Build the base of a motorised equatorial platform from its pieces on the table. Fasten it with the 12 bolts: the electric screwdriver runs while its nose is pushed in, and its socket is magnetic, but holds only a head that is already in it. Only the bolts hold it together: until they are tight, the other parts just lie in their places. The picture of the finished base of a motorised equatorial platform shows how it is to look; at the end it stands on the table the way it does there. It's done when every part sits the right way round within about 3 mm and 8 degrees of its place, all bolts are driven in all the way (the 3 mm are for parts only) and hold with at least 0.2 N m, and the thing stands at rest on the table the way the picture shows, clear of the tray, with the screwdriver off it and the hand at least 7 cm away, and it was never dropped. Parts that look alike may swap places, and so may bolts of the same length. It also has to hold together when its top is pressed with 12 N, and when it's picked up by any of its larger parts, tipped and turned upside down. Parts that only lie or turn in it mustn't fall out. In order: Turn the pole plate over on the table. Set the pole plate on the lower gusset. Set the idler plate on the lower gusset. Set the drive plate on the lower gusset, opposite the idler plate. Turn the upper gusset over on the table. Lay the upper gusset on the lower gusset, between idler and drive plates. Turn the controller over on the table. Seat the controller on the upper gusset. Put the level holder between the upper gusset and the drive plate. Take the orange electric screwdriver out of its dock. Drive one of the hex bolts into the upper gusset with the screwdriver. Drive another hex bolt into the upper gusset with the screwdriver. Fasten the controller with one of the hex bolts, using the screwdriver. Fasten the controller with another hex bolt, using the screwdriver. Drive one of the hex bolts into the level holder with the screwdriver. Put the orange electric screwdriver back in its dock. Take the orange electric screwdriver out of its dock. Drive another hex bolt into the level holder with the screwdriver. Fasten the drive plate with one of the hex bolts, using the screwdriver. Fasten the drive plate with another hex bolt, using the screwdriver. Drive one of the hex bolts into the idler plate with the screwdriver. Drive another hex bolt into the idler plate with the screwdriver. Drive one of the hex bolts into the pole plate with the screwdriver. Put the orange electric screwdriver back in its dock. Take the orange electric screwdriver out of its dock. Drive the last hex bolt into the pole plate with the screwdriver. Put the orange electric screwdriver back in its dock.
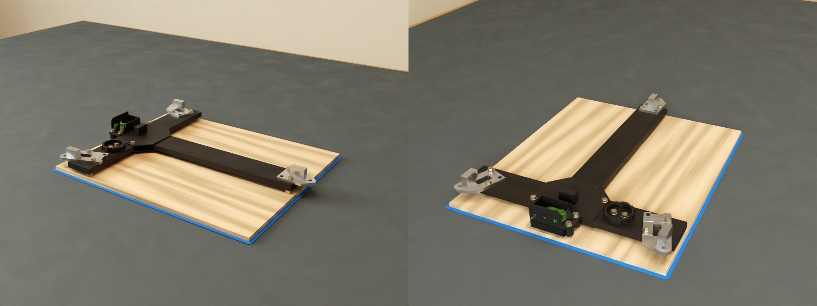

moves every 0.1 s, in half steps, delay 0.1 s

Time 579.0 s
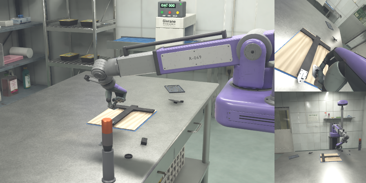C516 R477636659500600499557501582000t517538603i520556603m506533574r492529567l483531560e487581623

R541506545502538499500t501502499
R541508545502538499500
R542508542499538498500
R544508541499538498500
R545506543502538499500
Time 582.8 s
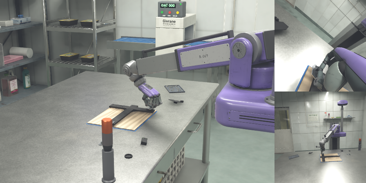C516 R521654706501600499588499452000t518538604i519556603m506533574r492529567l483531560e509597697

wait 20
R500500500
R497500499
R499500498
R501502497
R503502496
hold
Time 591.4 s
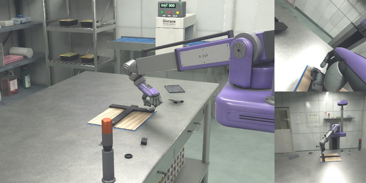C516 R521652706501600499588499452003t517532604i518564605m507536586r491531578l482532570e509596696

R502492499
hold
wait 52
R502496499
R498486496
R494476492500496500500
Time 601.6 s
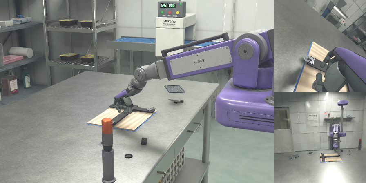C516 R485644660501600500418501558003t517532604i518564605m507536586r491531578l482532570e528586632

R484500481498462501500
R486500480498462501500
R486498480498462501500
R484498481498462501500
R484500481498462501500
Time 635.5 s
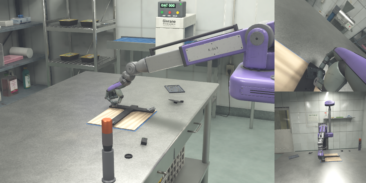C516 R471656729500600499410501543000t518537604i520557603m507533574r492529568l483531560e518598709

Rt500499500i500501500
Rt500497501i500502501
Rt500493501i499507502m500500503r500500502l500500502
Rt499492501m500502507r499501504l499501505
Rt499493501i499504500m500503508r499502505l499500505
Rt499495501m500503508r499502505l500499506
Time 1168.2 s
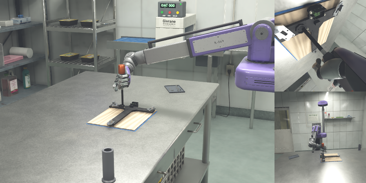C516 R471625710420516442559542431000t537565601i519532574m505529574r492525570l479527569e516595745

Rm500500498
hold
hold
hold
hold
Rm501499498
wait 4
Rt498502499
hold
Ri500498494
Rm499500499
hold
hold
hold
Ri501499494r499503484
hold
hold
Rt498502500m501500498
hold
hold
R502498499
Rt497503498
R499498498
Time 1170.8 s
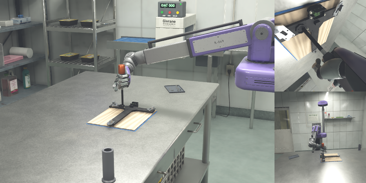C516 R471625710420516442559542431000t537565602i519531573m506529574r491525570l479527569e516595745

R501498497
R505500496r500503484
R506498499i500500495
R505498502
R504498505m499500499
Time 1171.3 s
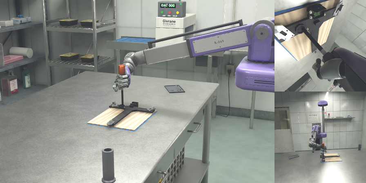C516 R471625709420516442559542431000t536565602i519531574m506529574r492525570l479527569e516595744

R503498505t498503499
R501498506
R498498505i501499494
R496500502
R497500499
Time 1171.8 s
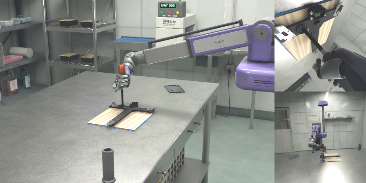C516 R470625710420516442559542431000t536565602i519532574m505529574r492525570l479527569e516595745

R501500497m501500498
R503500496
R504502498
Rt498503498
R502504499
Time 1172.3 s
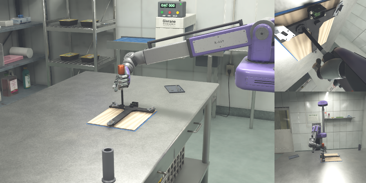C516 R470625710420517442559542431000t536565602i519532574m506529574r492525570l479527569e516595745

hold
R500504500i502499494l503501480
hold
hold
R503502501
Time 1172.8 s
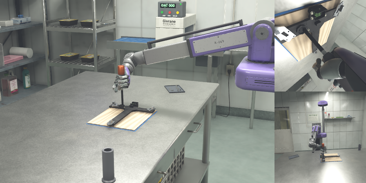C516 R470626710420517442559542431000t536566601i519532574m506529574r492525570l479527569e516595745

hold
Rt498502499
R502502499i501499494r501503484
hold
Rm499500498
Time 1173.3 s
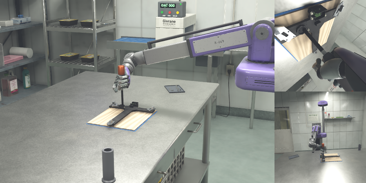C516 R470626710420517442559542431000t536565601i519532574m506529574r492525570l479527569e516595745

hold
Rt499502499
R503504501i500499494
Rr500503484
hold
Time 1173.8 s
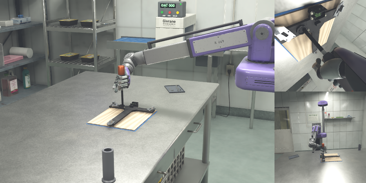C516 R470626710420517442559542431000t537565601i519532573m505529574r492525570l479527569e516596744

Rm501500498l504502480
hold
R503504501
hold
hold
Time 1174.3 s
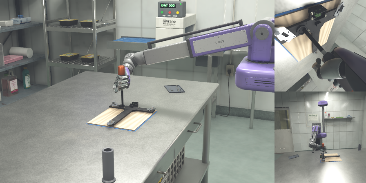C516 R470626710420517442559542431000t537565601i519532573m506529574r492525570l479527569e516596745

hold
Ri501498495
R503504501
hold
Rt498503499
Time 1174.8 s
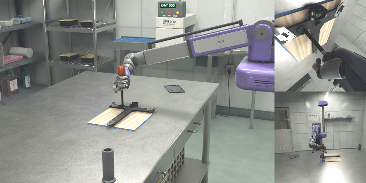C516 R470626710420517442559542431000t537565601i519531574m506529574r492525570l479527569e516596745

R503502501
hold
Ri501499494l503501481
R503504501r499503484
hold
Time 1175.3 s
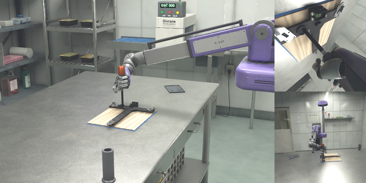C516 R471626710420517442559542431000t537565602i519531574m506529574r492525570l479527569e516596745

hold
hold
hold
Rt497503498i500499494m499500498r500503484
Rl504502481
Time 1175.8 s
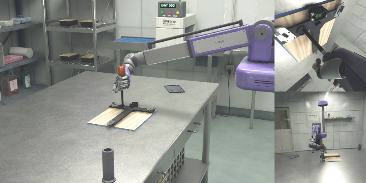C516 R471627710420517442559542431000t537565602i519531574m506529574r491525570l479527569e516596745

hold
hold
hold
Rm501500498
Rt498503499r501503484
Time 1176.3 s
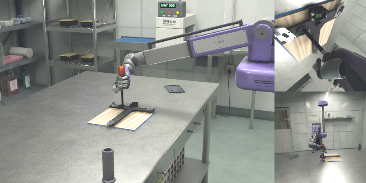C516 R471627710420517442559542431000t536565601i519531574m505529574r491525570l479527569e516596745

Ri501500494
hold
hold
R503504501
hold
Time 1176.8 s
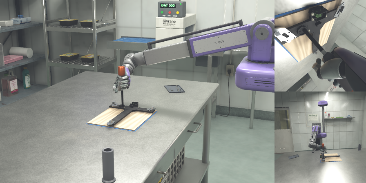C516 R471627710420517442559542431000t536565602i519532573m506529574r492525570l479527569e516596745

hold
hold
Rl503501481
hold
Ri502499494
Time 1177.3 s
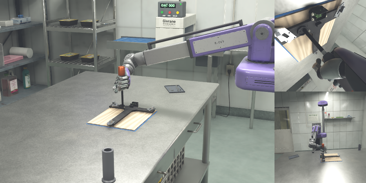C516 R471627710420517442559542431000t536565602i519532573m506529574r492525570l479527569e516596745

Rr500503484
hold
Rm500500499
hold
hold
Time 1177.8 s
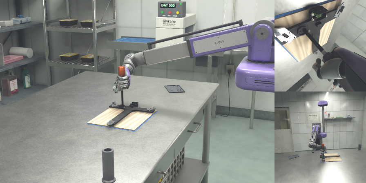C516 R471627710420517442559542431000t536565602i519532574m506529574r492525570l479527569e516596745

Ri501499494
Rt498503499
hold
hold
Rt498503498m500500498
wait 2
Ri500499494r500503483
hold
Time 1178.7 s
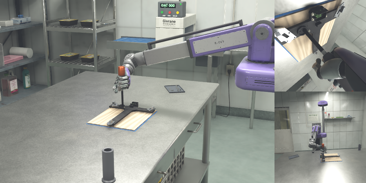C516 R471627710420517442559542431000t536565602i519532574m506529574r492525570l479527569e516596745

hold
Rl504502481
Ri501498494
hold
hold
hold
hold
hold
hold
hold
Ri501499494
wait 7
Rt499503498l503501481
hold
hold
hold
hold
hold
hold
Rt498502499
hold
hold
hold
hold
Ri500500494
hold
R503500501m500499498l504502481
R504492500
R505486496501498502500t498503499
R507482488502498504500m500500498
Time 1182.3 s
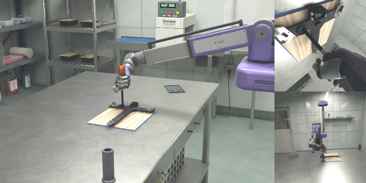C516 R471626710420517442559542431000t536565601i519532573m505528574r492525570l479527569e516596745

R512478474508494507500
R519478456515490513500
R523482441519486517500i501499495
R529488431523482520500
R531492430525478519500
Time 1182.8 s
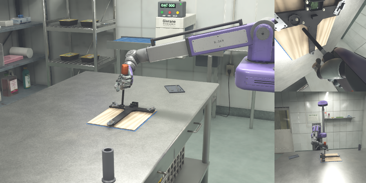C516 R475622698424514437559557442000t536565602i519532573m505528574r492525570l479527569e519590736

R532496432525476519500
R533498434525476519500
R533500434523476520500l503501481
R533502435522476518500m500501498
R533506440522476518500
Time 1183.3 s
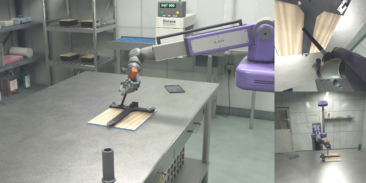C516 R483622679436516425555578470000t536565602i519532573m505528574r492525570l479527569e525585717

R534508442522474518500t497503498
R533510444522474518500
R533510449521474517500m500500499
R534510451521472517500
R533512453521472517500t498502499
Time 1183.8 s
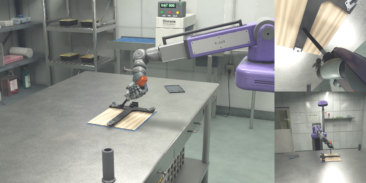C516 R492626664452521415544590498000t536566601i519532573m505529574r492525570l479527569e531583701

R532514456519472517500
R530514461519472517500
R529512464519472517500i501498495
R528512467521470517500
R528514471519470517500
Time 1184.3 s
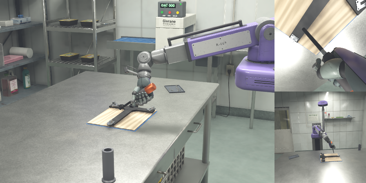C516 R501630652471530409524594523000t536565601i519531574m505529574r492525570l479527569e536582688

R527516474518470516500
R525514477518470516500
R521512479518470516500
R519514480518470516500
R516514483518472516500m500499498
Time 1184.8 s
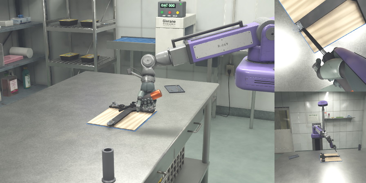C516 R508635645492542410500591542000t536565601i519531574m505529574r492525570l479527569e540583679

R515512484518470516500i501499494
R514512487518470516500
R512512488518470516500
R509510491518470516500
R505510491517468516500
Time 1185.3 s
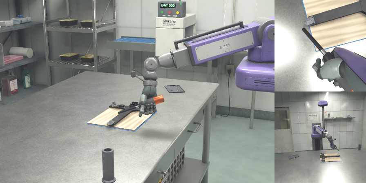C516 R512640641509556418473581552000t536565601i519531574m505528574r492525570l479527569e542583671

R503508492517468516500
R501506493518470516500m500500499r499503483
R497506495518470516500
R496504495518470514500
R493502494518470514500
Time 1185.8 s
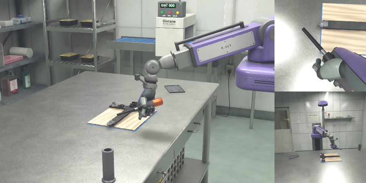C516 R512644640523570432447567552000t536565601i519531574m505528574r491525570l479527569e543584665

R490502494518468516500r500503483
R488502494518468516500m500501498
R487498495518470514500t499503499
R482496495518470516500
R479494492518470516500
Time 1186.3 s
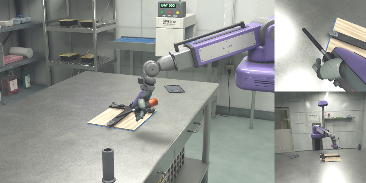C516 R509645639530583453425551542000t536565602i519531574m505529574r492525570l479527569e541584658

R478492491517468516500i500500494
R478490491518468514500
R475488490518470514500
R474488488518470516500
R472486487518470516500i501499495r500503483
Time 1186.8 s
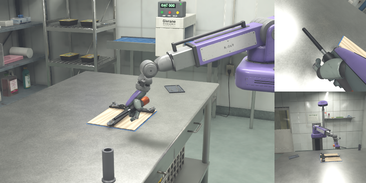C516 R502644637529593476409534524000t537565602i519532573m505529574r492525570l479527569e538583652

R471486485518470516500
R470484483518470516500m500500499
R469480481518470516500
R469478477518470516500
R468476475520470515500t498503498m501499499
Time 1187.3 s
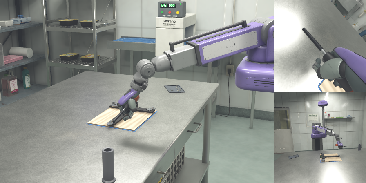C516 R493641633519598499402519501000t537565602i519532573m505529574r492525570l479527569e535581644

R469476473519470513500
R468474471518470514500
R469472473518470516500
R470470470520470515500m500500498
R468470466520470515500
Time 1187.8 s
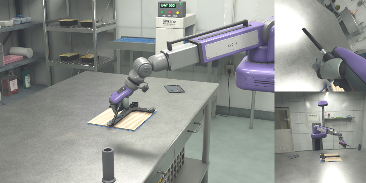C516 R483634626504598521404509475000t537566601i519532573m506528574r492525570l479527569e531578635

R468470464520470515500t497502499m499500498
R469468462520470515500
R469464457520472515500
R471464452518472516500
R475466452520472515500
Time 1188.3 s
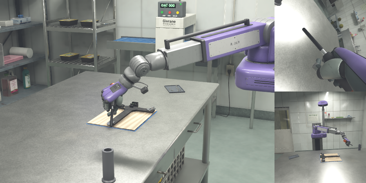C516 R473626615483591538413504451000t536565601i519532573m505528574r492525570l479527569e527574624

R477466451521472517500
R476464449521472517500m500501499
R479464446520470515500
R481464445520472515500r501503483
R484464443523472516500
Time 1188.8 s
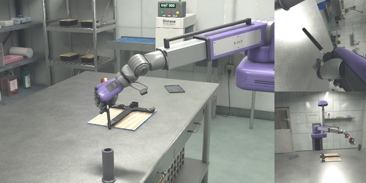C516 R466617602460578547429506430000t536565601i519532573m505529574r492525570l479527569e526571612

R485464441523472516500
R490466436520472515500r500503483
R491466435520474515500
R493466435523474516500m501500498
R492466433523472516500t498502499
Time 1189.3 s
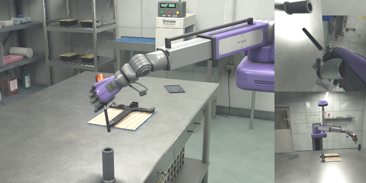C516 R461608585438560550447514416000t536565601i519532573m505529574r492525570l479527569e526569599

R495468429523472516500
R500468429523474516500
R503468428523474516500i500498495
R504470429523474516500m500499499
R504472429523476516500t498503499
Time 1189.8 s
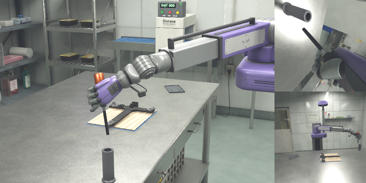C516 R459600565418539543466527410000t536565601i519531574m506529574r492525570l479527569e528567585

R508474428521476517500
R507480441518480514500i501499495
R505488469510488506500m499500498
hold
Rl504502481
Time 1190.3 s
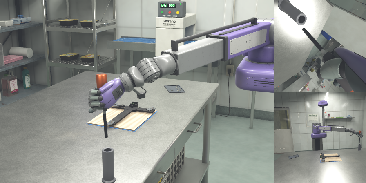C516 R460595550409523534477538411000t536565602i519531574m505528574r492525570l479527569e530567574

Rr499503483
hold
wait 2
R505494487504494503500r500503483
R509492463511488508500i501500495m501501499
R508498456512488507500
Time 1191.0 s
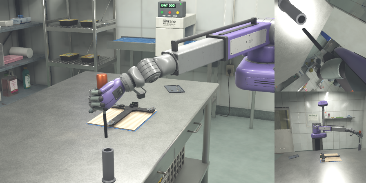C516 R460595548407521531479540411000t536565602i519531574m505528574r492525570l479527569e530567574

R506510466
R503510483503498501500t499503498
R502504495500498500500
Rl503501481
hold
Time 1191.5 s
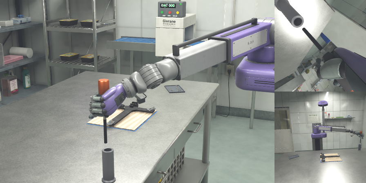C516 R461596542405516528481543412000t537565601i519532573m506529574r492525570l479527569e531570568

hold
R501496502m499500498
hold
Ri500499495
hold
hold
Rt498503499m500499498
hold
hold
Rm501500499
Rt497503498
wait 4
Rt498502499
hold
Ri501498495
Rm499500499
hold
hold
Ri501499495
hold
hold
hold
Rm501501499
hold
hold
R504500503m500500498
R508512503r500503483
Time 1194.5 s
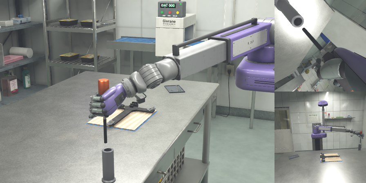C516 R461596542405516528481543412000t536565601i519531574m506529574r492525570l479527569e531570568

R511528504
R510542502502500499500
R506554499
R503562501t498503499
R499562503i501500495
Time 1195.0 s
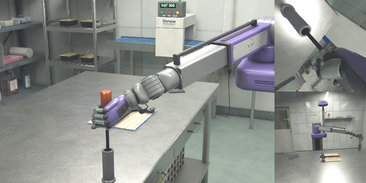C516 R462608542405516528481544412000t536565601i519531574m506529574r492525570l479527569e532578568

R499562503
R501558502
R504544503m500499498
R504530503
R501512502
